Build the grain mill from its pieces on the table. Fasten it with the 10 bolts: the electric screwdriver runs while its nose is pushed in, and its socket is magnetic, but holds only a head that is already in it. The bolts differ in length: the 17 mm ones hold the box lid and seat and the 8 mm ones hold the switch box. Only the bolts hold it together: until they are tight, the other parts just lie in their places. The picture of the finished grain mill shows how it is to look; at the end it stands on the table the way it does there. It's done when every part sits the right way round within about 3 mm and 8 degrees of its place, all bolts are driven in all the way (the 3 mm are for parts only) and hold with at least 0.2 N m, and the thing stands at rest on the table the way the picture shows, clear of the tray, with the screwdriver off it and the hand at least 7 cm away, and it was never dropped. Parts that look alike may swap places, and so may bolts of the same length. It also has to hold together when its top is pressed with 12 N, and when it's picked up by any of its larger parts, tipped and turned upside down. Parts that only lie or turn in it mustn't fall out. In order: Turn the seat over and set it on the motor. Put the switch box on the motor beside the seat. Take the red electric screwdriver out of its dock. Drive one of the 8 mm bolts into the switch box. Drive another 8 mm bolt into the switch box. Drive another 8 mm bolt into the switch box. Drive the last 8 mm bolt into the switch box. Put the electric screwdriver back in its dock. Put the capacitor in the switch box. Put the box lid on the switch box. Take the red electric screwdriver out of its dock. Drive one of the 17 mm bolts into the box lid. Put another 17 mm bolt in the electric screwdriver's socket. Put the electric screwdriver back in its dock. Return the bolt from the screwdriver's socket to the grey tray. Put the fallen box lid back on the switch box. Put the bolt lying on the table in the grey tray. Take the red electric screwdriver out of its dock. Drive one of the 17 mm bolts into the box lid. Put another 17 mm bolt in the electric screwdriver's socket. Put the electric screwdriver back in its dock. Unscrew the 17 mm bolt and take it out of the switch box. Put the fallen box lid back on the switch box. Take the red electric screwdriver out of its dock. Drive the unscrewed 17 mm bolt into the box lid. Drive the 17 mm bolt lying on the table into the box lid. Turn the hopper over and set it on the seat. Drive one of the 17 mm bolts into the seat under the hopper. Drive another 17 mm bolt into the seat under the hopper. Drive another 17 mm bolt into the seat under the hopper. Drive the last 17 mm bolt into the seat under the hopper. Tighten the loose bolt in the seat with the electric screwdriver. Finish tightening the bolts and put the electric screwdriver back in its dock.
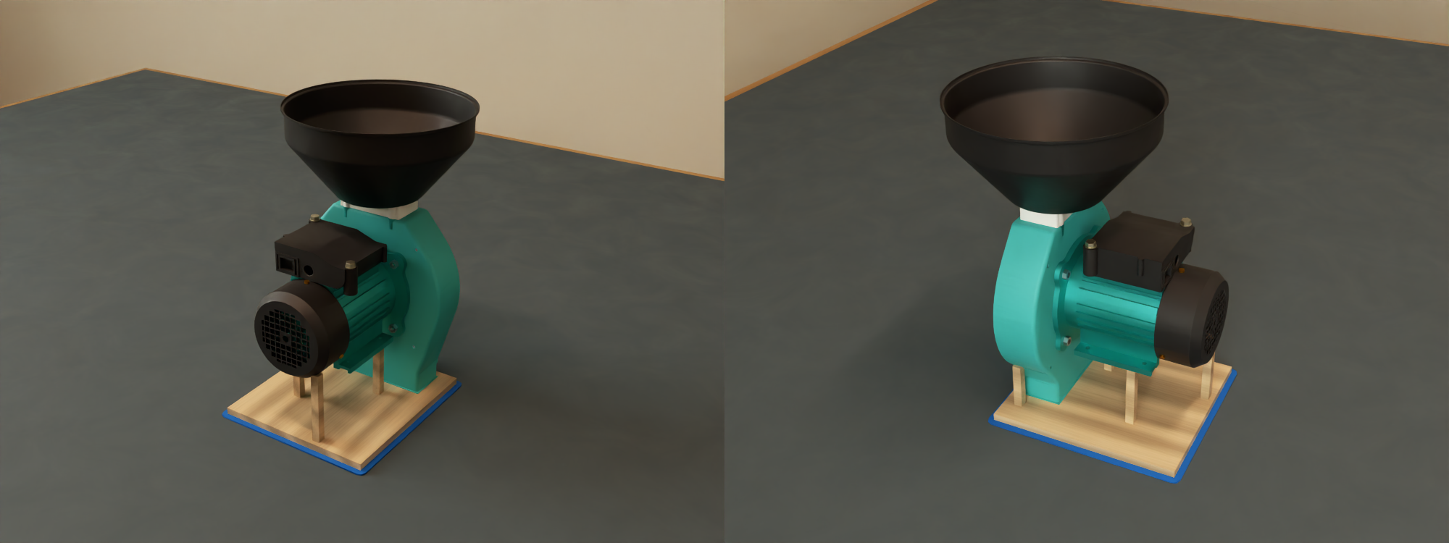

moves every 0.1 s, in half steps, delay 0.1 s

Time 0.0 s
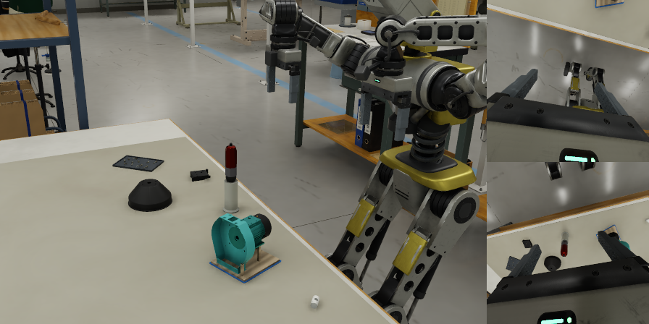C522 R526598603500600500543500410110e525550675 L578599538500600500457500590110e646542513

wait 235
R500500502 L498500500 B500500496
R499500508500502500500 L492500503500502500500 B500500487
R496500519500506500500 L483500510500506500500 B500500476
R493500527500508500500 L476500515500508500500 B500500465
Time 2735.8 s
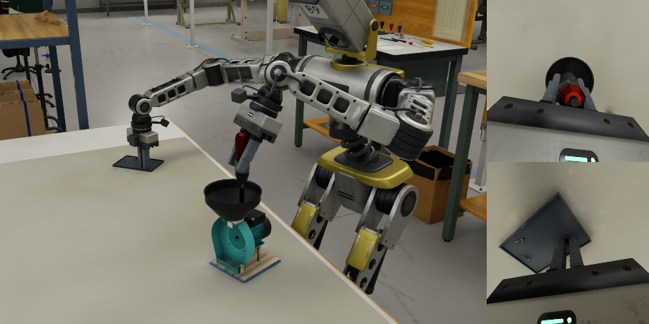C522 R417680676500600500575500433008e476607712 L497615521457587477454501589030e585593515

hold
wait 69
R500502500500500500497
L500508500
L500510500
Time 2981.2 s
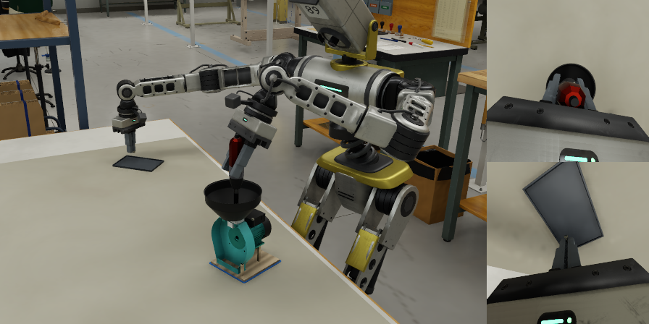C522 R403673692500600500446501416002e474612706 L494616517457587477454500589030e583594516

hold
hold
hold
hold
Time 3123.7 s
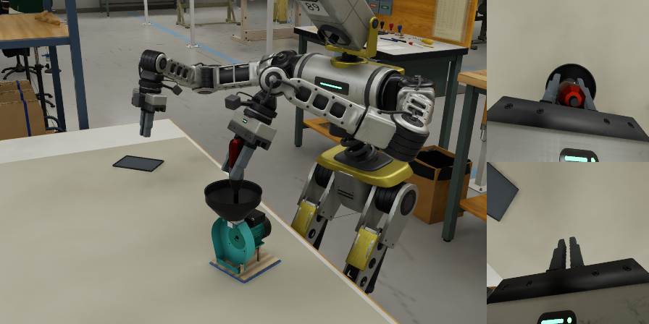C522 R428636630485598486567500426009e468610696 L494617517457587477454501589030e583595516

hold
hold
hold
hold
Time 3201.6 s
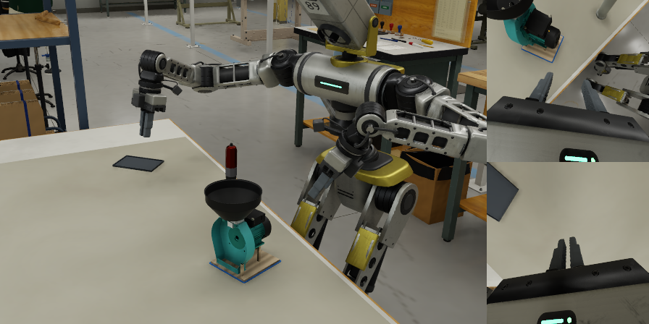C522 R428636630485598486567500426009e468609697 L548636533458587526553500585056e643599519

L558500427
L558500427
L553500433
L546498442
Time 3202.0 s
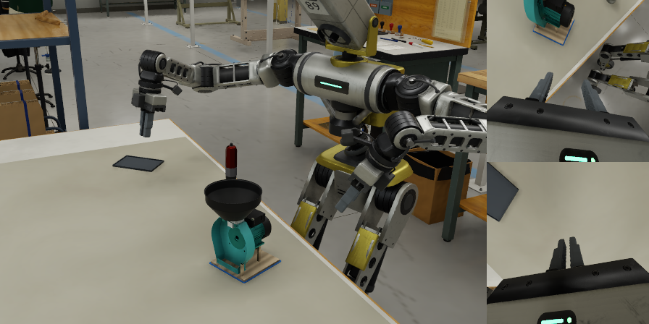C522 R428636630485598486567500426009e468609697 L561636517458587526553500585056e653595524

L535498456
L523500471
L511502487
L504500496
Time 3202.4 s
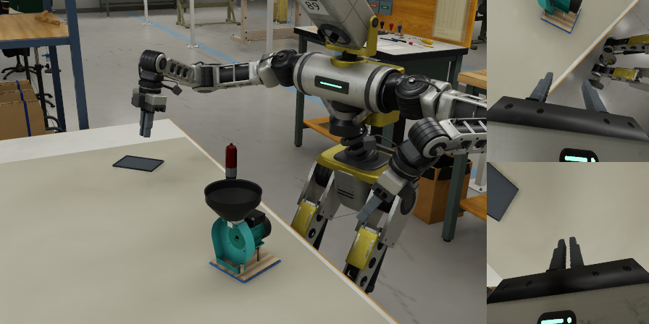C522 R428636630485598486567500426009e468609697 L567635508458587526553500585056e655593526

hold
hold
hold
hold
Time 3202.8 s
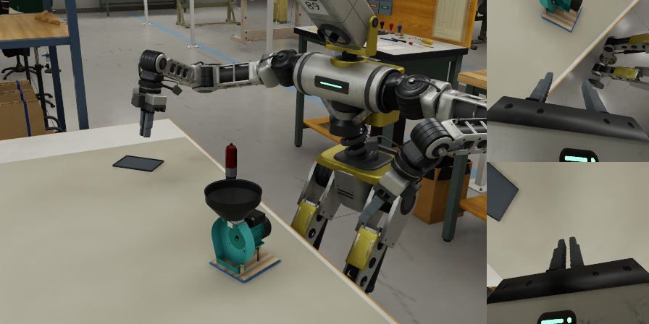C522 R428636630485598486567500426009e468609697 L568635508459587526553500585056e655593526

hold
hold
hold
hold
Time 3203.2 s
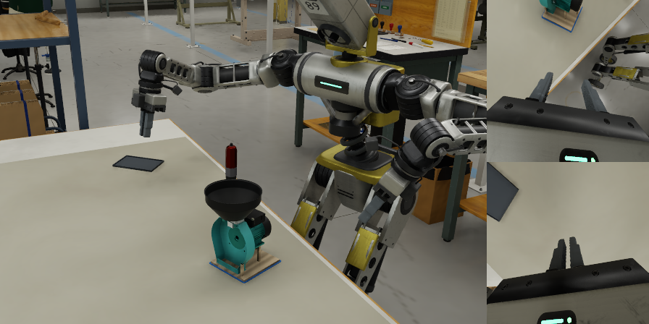C522 R428636630485598486567500426009e468609697 L568635508459587526553500585056e655593526

done
